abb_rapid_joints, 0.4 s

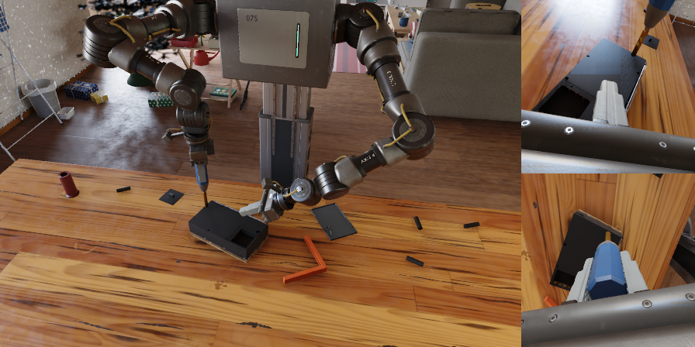R joints 97 19 -118 117 -64 -6 72, 426 -145 196, -1 0 -100, -91 -41 0, 34. L joints 60 31 -105 93 -8 6 -127, 469 -1 113, 8 -86 -50, -100 -9 0, 0. Torso joints 832. Base. Camera 1225 274 892, -75 -22 -62, -27 96 -2
T_ROB_R: MoveAbsJ [96.6,18.6,-117.7,117.5,-64.0,-5.6,71.7], vmax, fine, tool0;
T_ROB_R: g_MoveTo 34.2;
T_ROB_L: MoveAbsJ [59.8,30.6,-105.4,93.5,-8.0,6.2,-126.5], vmax, fine, tool0;
T_ROB_L: g_MoveTo 0.0;
Set_torso [832.0];
Set_base [0.0,0.0,0.0];

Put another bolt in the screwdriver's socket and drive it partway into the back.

T_ROB_R: MoveAbsJ [96.2,18.6,-117.9,117.4,-63.9,-6.4,71.7], vmax, fine, tool0;
T_ROB_R: g_MoveTo 0.0;
T_ROB_L: MoveAbsJ [58.0,25.6,-105.1,89.0,-7.5,5.4,-126.6], vmax, fine, tool0;
T_ROB_L: g_MoveTo 0.9;
